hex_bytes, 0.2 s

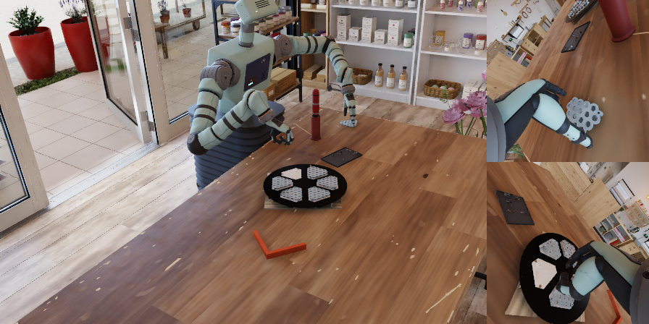R 89 861 1684, 0 100 0, 90 0 -44, 5, tips 15 27 90, 15 52 92, 6 36 62. L 429 972 2137, 0 100 0, -22 0 98, 61, tips 13 11 103, 13 -89 104, 5 -37 62. Base. Camera 1007, -3 48 88, 100 7 0

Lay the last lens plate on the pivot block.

800800800800800800EE48008008008008008008008008007E77F78278008008003F4800800800800800800800800800800800800
